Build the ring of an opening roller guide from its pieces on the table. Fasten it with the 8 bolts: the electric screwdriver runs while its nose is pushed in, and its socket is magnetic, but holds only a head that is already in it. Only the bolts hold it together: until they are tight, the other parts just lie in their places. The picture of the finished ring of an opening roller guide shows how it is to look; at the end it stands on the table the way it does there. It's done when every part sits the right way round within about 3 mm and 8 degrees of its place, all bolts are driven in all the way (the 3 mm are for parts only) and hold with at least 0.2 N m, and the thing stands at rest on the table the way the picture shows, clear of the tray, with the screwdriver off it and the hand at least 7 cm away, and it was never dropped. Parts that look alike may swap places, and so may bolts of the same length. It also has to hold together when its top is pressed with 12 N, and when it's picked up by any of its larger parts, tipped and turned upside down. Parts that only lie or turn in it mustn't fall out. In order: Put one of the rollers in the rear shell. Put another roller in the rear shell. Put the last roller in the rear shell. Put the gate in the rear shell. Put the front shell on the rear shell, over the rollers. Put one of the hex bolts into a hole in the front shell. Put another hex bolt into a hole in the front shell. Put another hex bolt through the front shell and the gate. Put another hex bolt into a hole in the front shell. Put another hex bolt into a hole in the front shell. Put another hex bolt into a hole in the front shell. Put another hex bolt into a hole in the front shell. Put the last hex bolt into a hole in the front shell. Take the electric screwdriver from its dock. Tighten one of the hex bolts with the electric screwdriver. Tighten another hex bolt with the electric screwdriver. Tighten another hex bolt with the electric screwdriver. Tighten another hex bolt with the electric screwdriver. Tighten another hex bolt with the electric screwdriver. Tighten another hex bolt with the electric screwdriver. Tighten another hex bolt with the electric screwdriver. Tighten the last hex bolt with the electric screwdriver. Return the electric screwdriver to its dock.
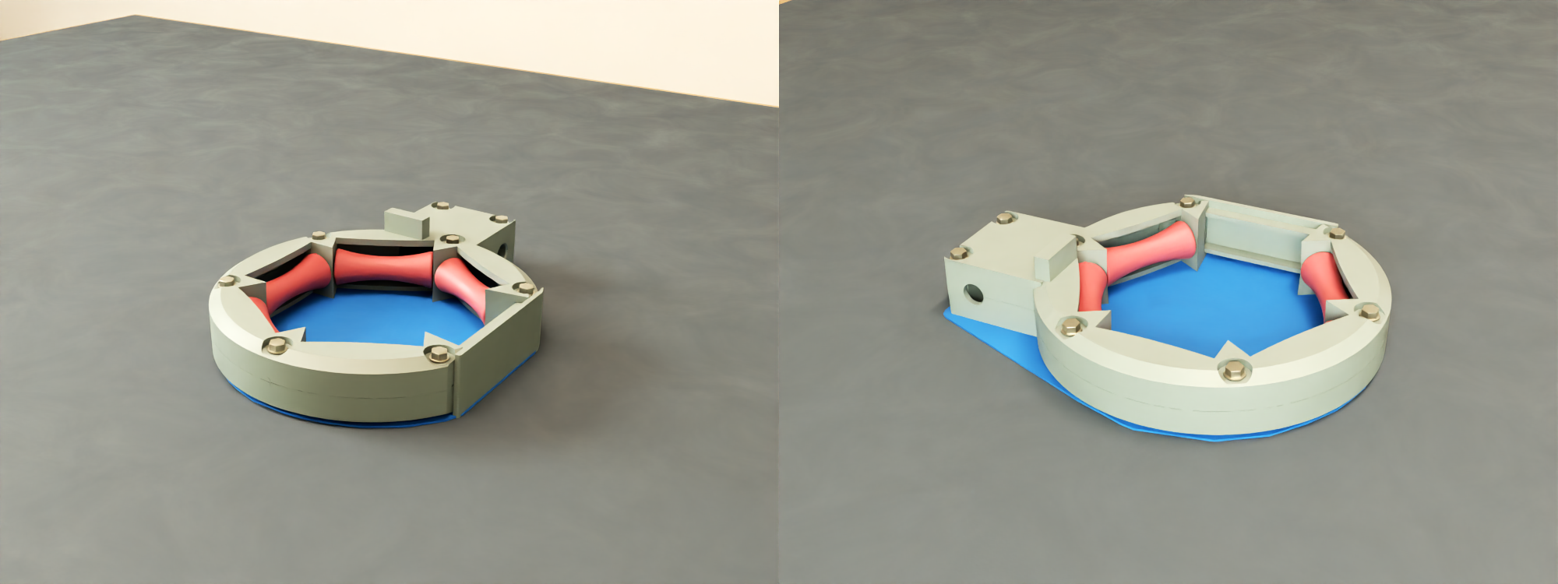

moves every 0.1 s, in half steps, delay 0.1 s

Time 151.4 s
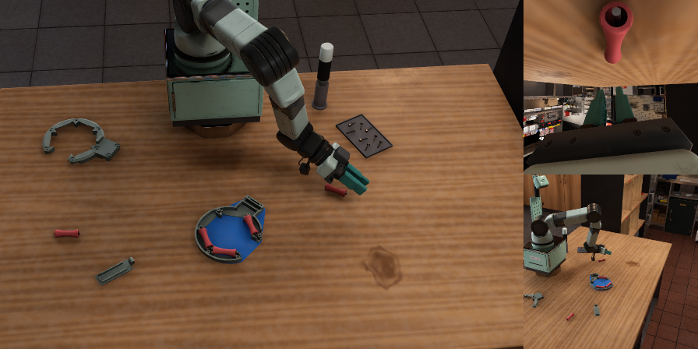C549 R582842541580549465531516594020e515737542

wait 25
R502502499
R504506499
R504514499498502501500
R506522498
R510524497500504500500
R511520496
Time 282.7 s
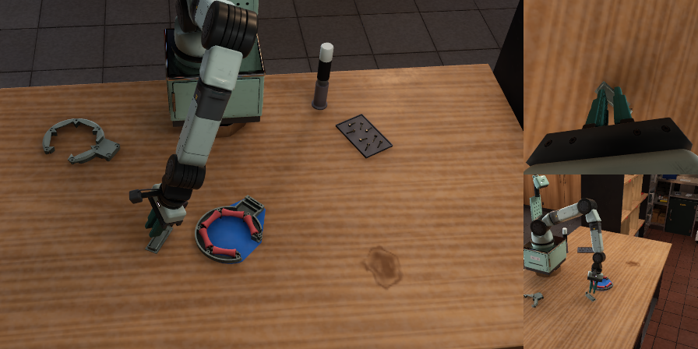C549 R449843504460592500457481588015e496720541

R496496493493530519500
R498498492495530518500
R499500492495530518500
R498500492493530519500
R498502492493530519500
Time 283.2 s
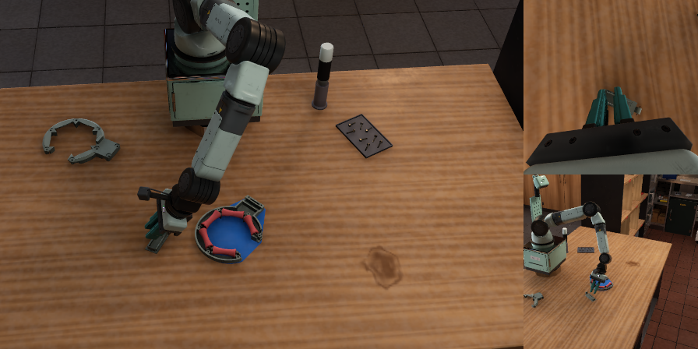C549 R448842502446584509487481597015e508730541

R498504494493530519500
R498504494493530519500
R498504494495532518500
R499506496495530518500
R497508499495528518500
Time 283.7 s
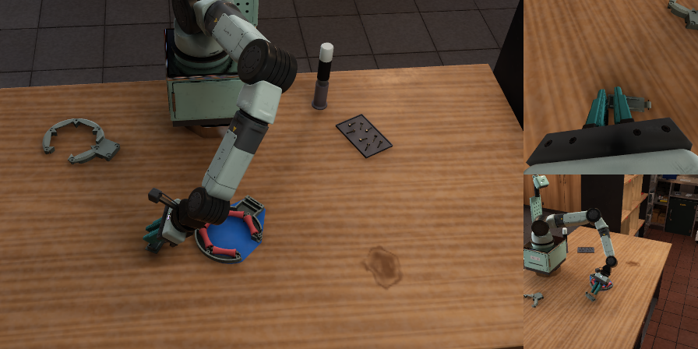C549 R447843500436574521518488597015e514744539

R499514498496524514500
R497520497497518509500
R499524498497510505500
R500522500499504503500
R500514500
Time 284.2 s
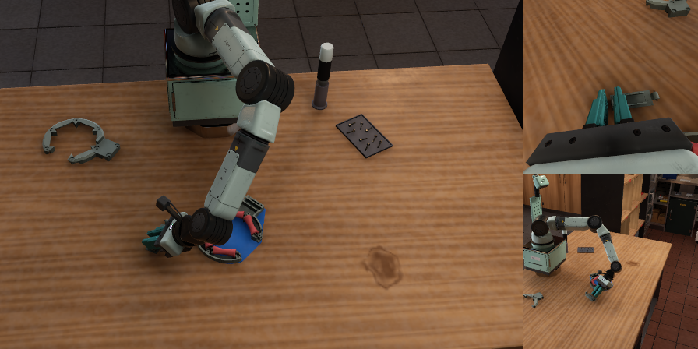C549 R447847499433567532538494592015e513755537

R500506500
hold
hold
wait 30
R500504500
R500508500
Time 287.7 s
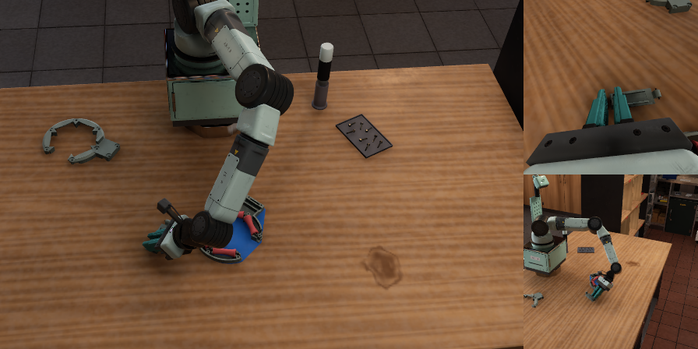C549 R447849499433567532539495592015e513757537

R498512501
R497516499
R500514500
R500508500
R500504500
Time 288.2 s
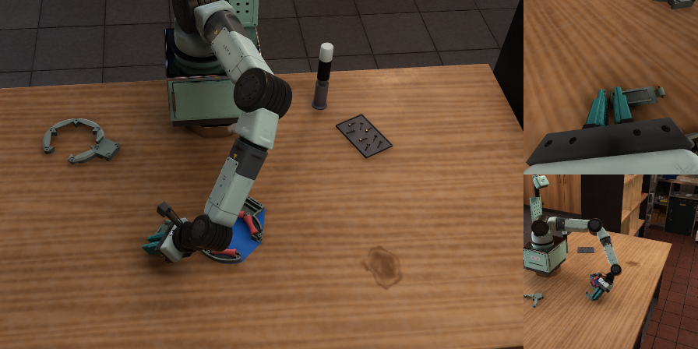C549 R447852499433567532539495592015e512759536

hold
R500500500500500500485
hold
hold
hold
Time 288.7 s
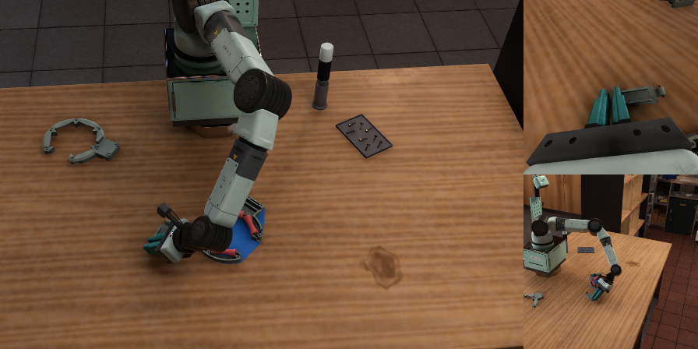C549 R446852499433567532539495592004e512760536

hold
hold
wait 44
R500494500
R500484500497500497500
R500478500495500491500e503466503
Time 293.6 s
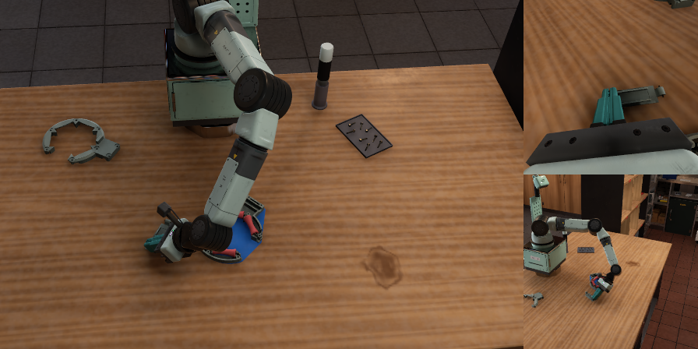C549 R446851499433567532539495592001e512759536

R499476503493500483500
R498480501490500476500
R500486500488502470500
R503490501488502468500
R500492500486500469500
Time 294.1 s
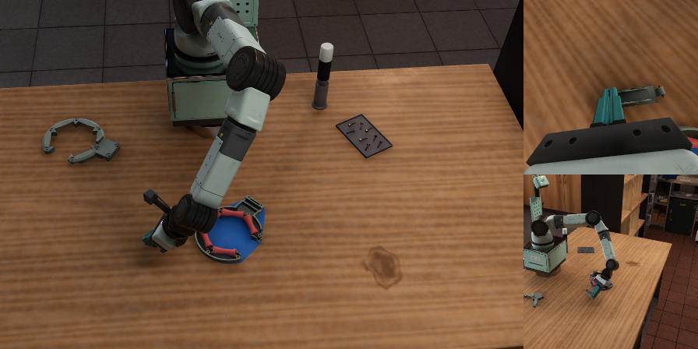C549 R446846499449582526538495592001e508745536

R499492498485500467500
R499492498487500466500
R498494501487500466500
R498496501485500467500
R496496501485500467500
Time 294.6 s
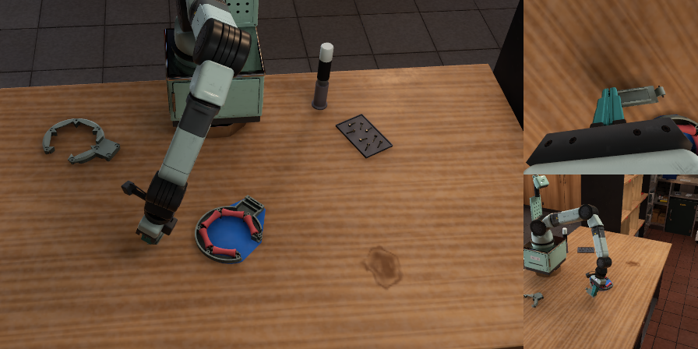C549 R446845500476596514537496593001e490727536

R496496501485500467500
R496498501487500466500
R496502501487500466500
R496504501485500467500
R496504501485500467500e394500523
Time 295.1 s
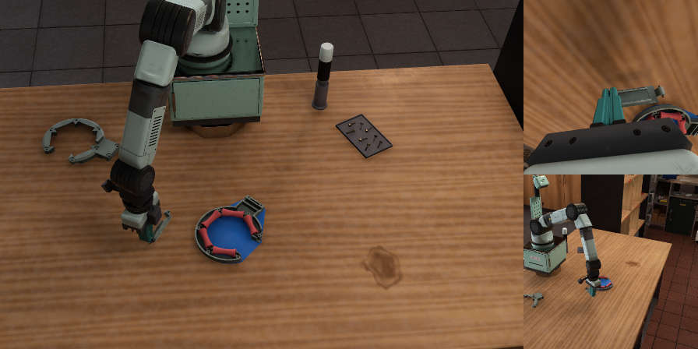C549 R445845500507600500536497593001e462718540

R498506501485500467500
R500508500487500466500
R502508499487500466500
R503508501485500465500
R502508499485500467500
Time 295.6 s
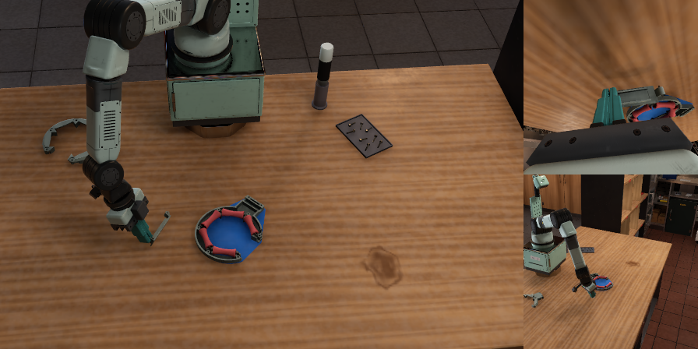C549 R445847500537592487535499594001e435721547

R501508497485500467500
R502510499488500468500
R500512500489500472500
R500514500491500478500
R497518499494500487500
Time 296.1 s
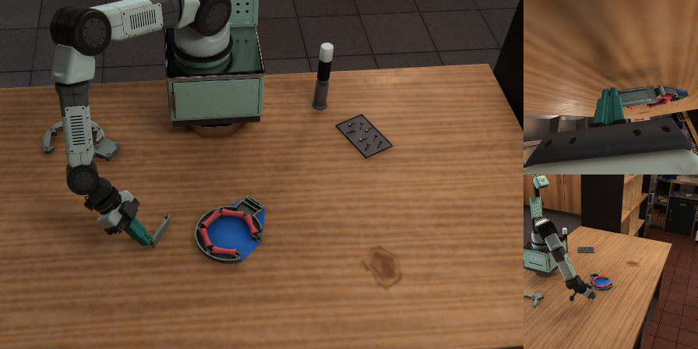C549 R446849499561576477535500594001e413734556

R500518500496500495500
R500514500
R500510500
hold
hold
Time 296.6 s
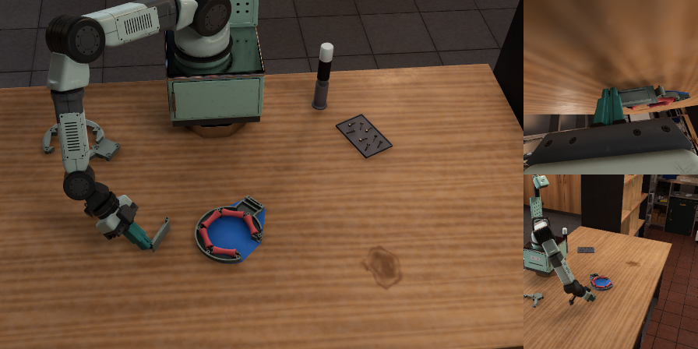C549 R446853499564573476535501594001e409741557

hold
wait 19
R500502500502498499500
R500504500
R500506500
hold
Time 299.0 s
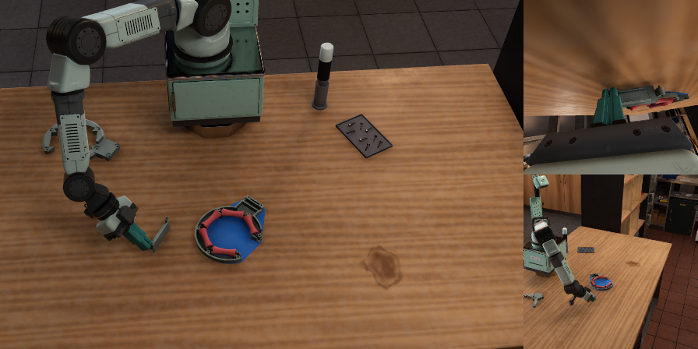C549 R446853499564573477534500594001e410741557

hold
R500500500
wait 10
R500500500500500500514
hold
hold
hold
hold
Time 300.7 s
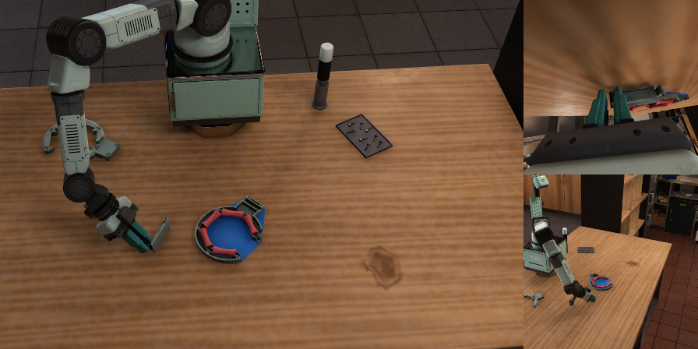C549 R446854499564573477534500594015e410742556

R498500501
R496500501
R491496505
R485492507e501490502
R483484505
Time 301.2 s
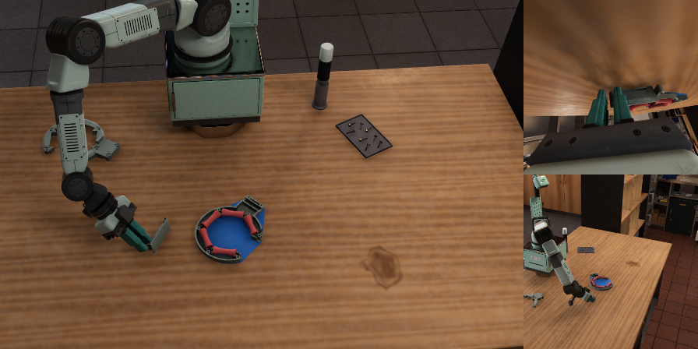C549 R444853500564573477534500594015e409742557

R485476505500502500509
R488472508506508500500
R494472506510514499500
R497478505514520498500
R497484503518526496500
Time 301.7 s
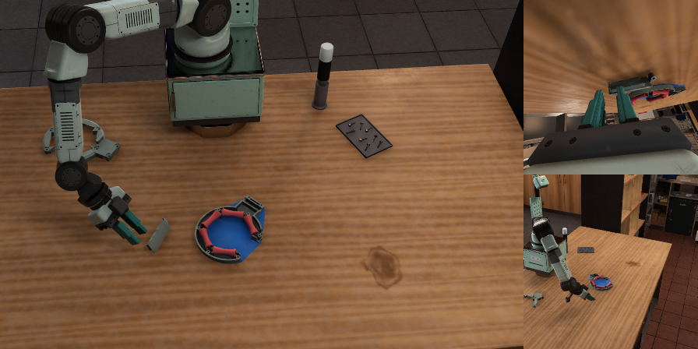C549 R441847502563574475541496591024e410735559

R501488502520528496500
R501490504520528498500
R502492506520528498500
R504492505520528496500
R502492506520530498500
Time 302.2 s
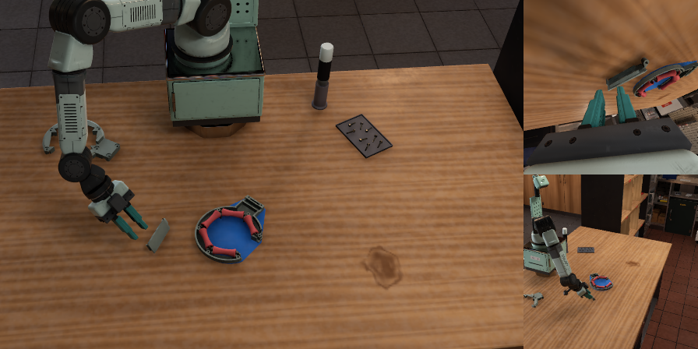C549 R441844503558577473563478575024e413728559

R504492507520530498500
R506492506520528498500
R504496507520528496500
R505498509520528496500
R507498510522528497500
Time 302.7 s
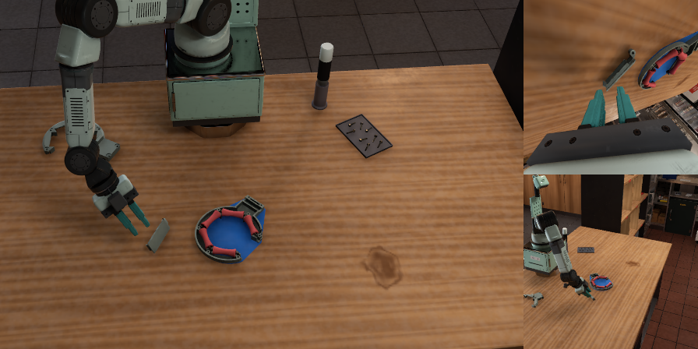C549 R442842505553580473579464549024e418723558

R505498509520530498500
R507500510520530498500
R505502509520528498500
R507502508520528496500
R505502509520528496500
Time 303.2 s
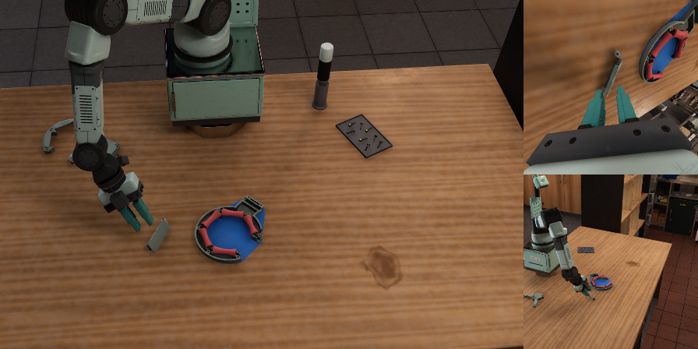C549 R444842507548584475588455518024e424719555

R507502508520528498500
R506504511520528498500e533492483
R507506510520530498500
R508508506520528498500
R508510506520526496500
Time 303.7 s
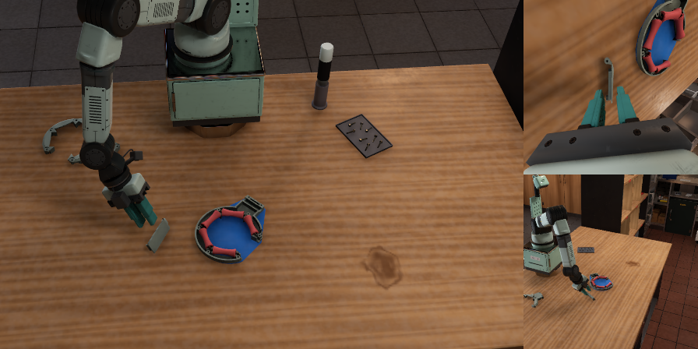C549 R446843510544587479587453484024e431716552

R508516506516522497500
R511520503510516499500
R513520500506510500500
R510516497
R505510496
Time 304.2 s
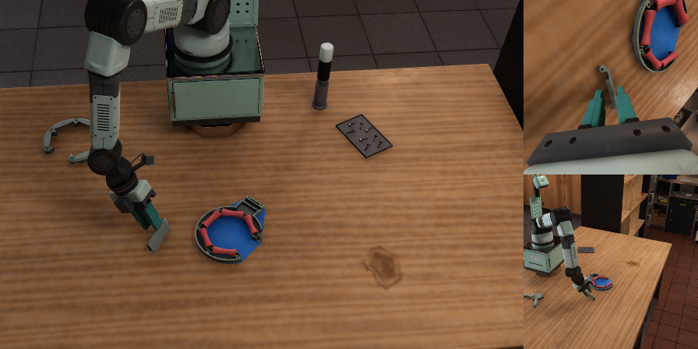C549 R449848510542589482582454466024e435719548

hold
hold
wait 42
R500502500
R502506499502498499500
R506510498501496497500
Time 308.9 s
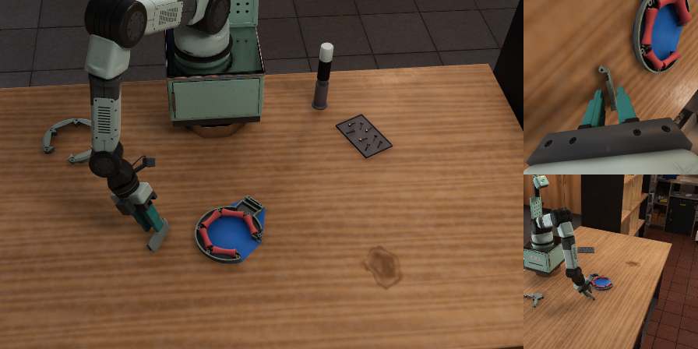C549 R449849510542589482582454466024e435720547

R510516497501496497500
R510518497
R508516498
R506510498
hold
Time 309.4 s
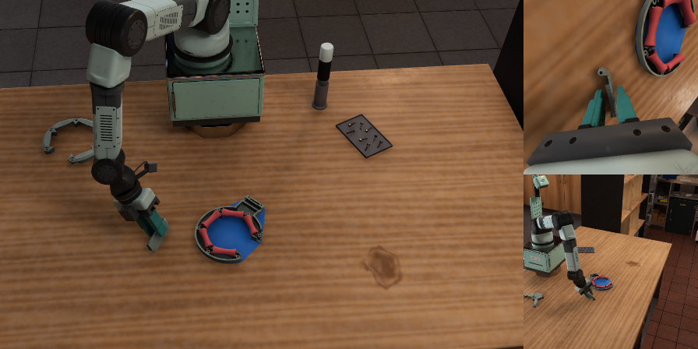C549 R451853509544588484582453467024e435724545

hold
R500500500500500500476
hold
hold
hold
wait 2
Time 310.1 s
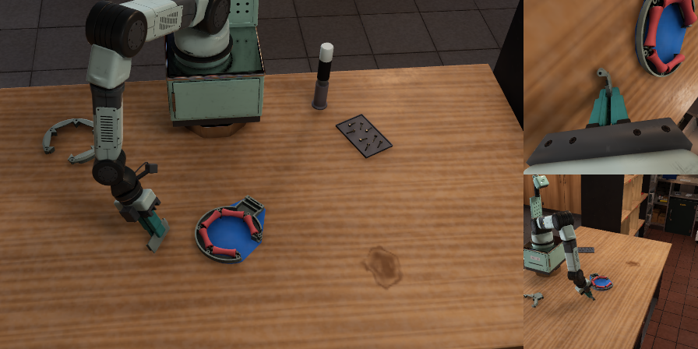C549 R451853509544588484582453467008e435724545

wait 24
R500498500
R504486499501500502500
R510472499501502504500
R528456495504504507500
R546450494507508510500
R568460489509510516500
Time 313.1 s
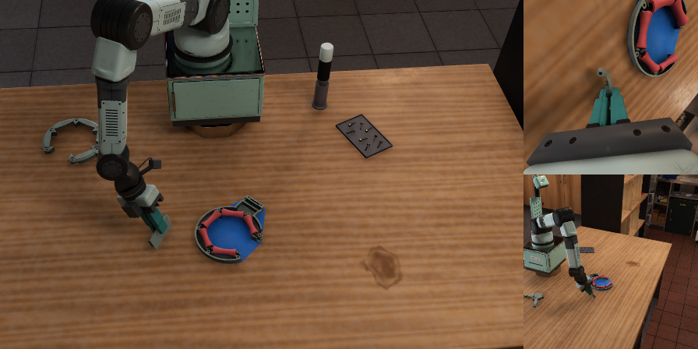C549 R454847509541590484583456465008e440718546

R584474488510512518500
R594486487510512520500
R594494485510512518500
R594498485510512518500
R594500487510512520500
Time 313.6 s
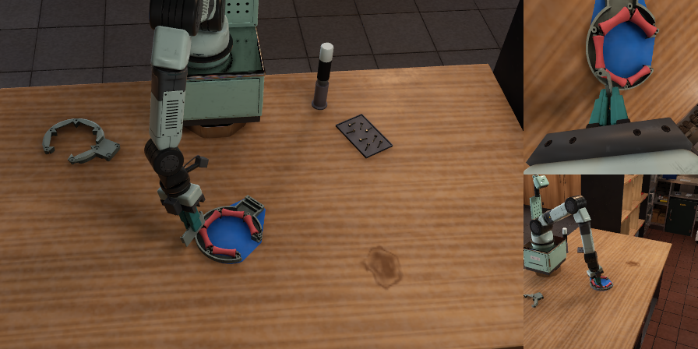C549 R477841505524596489584474453008e471710544

R598500490510512520500
R598502490510514518500
R587506491508512518500
R582512493507510517500e615546531
R560522496506508511500
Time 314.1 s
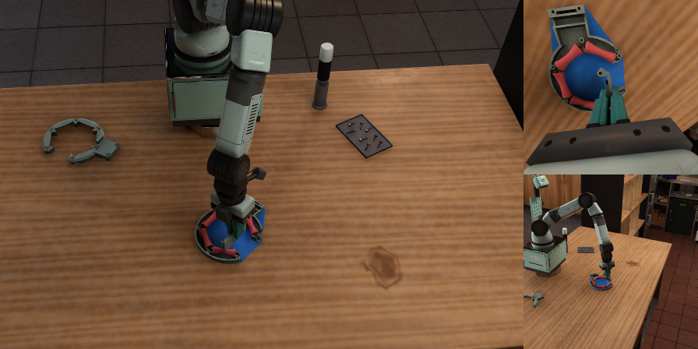C549 R502841502506600497581493442008e509715549

R540530500504506507500
R515528501
R503524503
R497518503
R498510501
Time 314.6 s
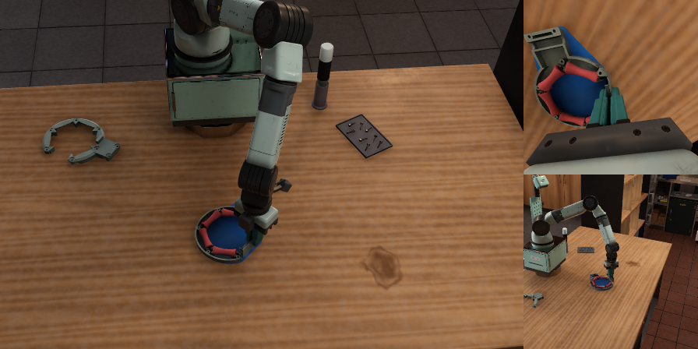C549 R511848502500600500579500438008e521724551

hold
hold
R500500500
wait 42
R499500503
R497502503
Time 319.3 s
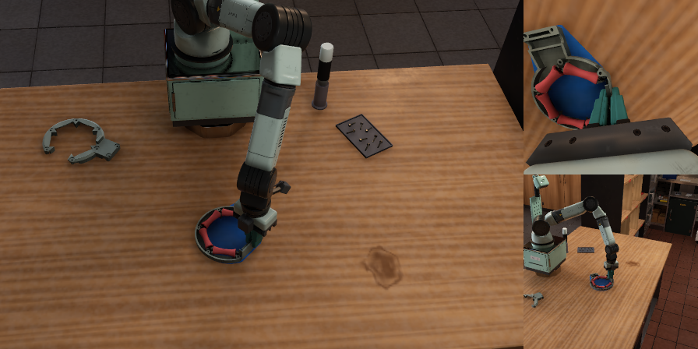C549 R510849502500600500579500438008e521725550

R496502501
R498502501
R498502501
R498504501
hold
R499504503
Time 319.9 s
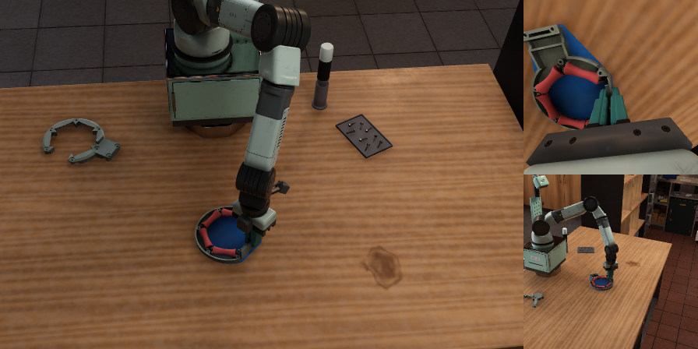C549 R510850502500600500579500438008e520725550

R499504503
R499506503
R498508501
hold
R500500500
hold
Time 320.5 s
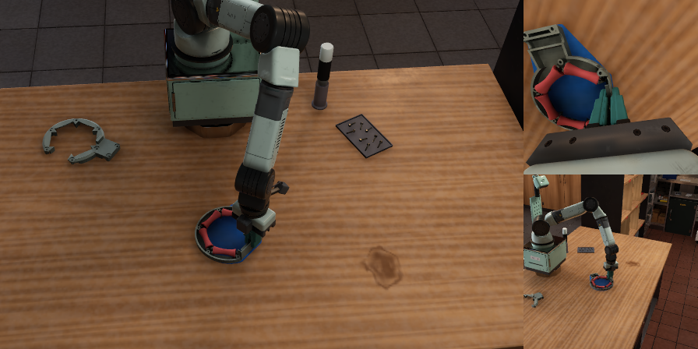C549 R510850502501600500579500438008e520725549

hold
hold
hold
hold
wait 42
R500498500499500498500
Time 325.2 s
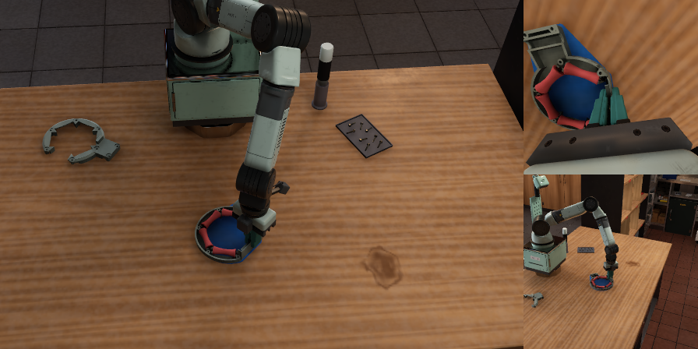C549 R510850502500600500579500438008e520725550

hold
R500500500
R500502500
R502504499
R502504499
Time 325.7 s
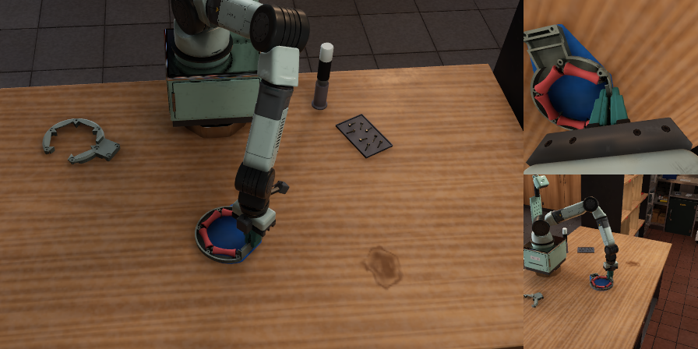C549 R510850502501600500579499438008e520725549

R500506500
R500504500
R500504500
R500504500
R497504499
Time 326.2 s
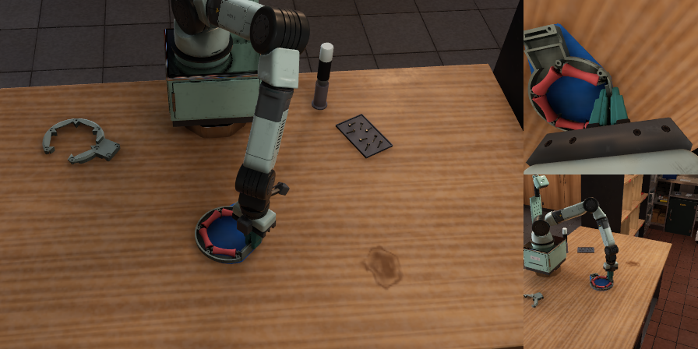C549 R510851502501600500579499438008e520726549

R497504499
R500504500
R498504501
R498502501501500502500
R496502501501500504500
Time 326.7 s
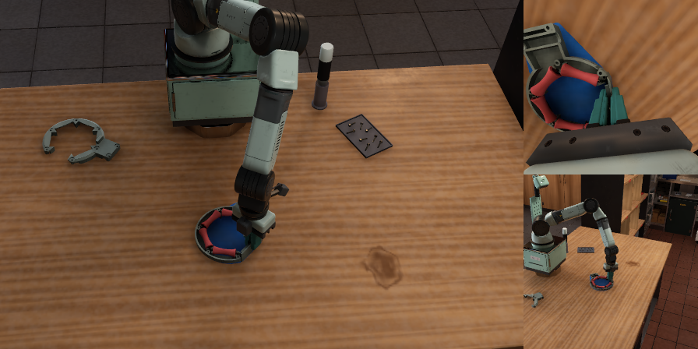C549 R510852502501600500578499438008e519726548

hold
hold
hold
hold
hold
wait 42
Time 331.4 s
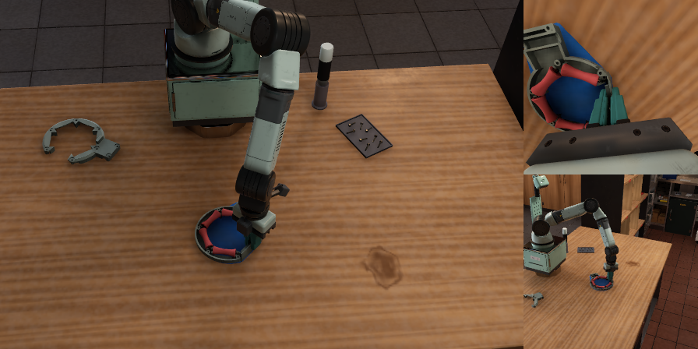C549 R510852502500600500578500438008e520727549

hold
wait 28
R498502501501500502514
hold
hold
R500500500
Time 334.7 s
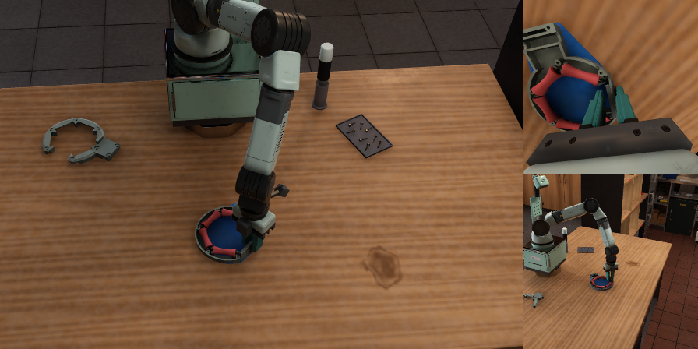C549 R510852502500600501578501438022e520727549

hold
R500494500
R500488500
R497476499500498500500
R491464499500496500540
R477456499502490499540
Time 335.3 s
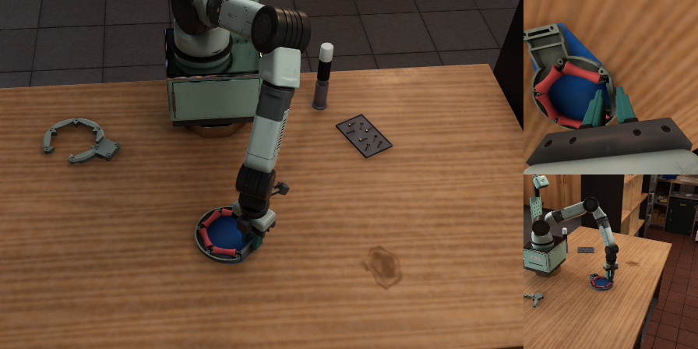C549 R509849502499600501579501438022e520725550

R458456501503482501540
R440462509503474501540
R427470521504468501540
R420480534506466500526
R420486546505464503500
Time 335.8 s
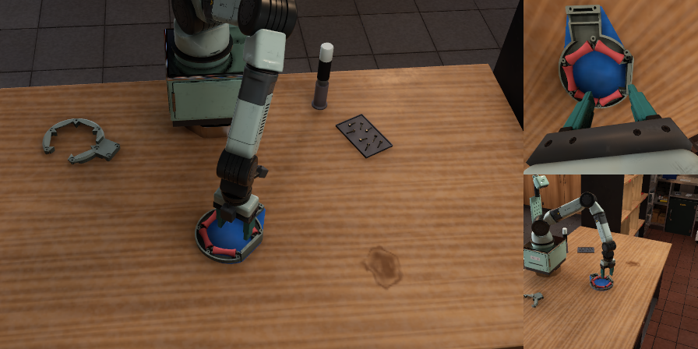C549 R497839504499600503589502454068e511715550

R425492553505464503500
R426496553504464501500
R423498556504464501500
R424500558505464503500
R424500558507464502500
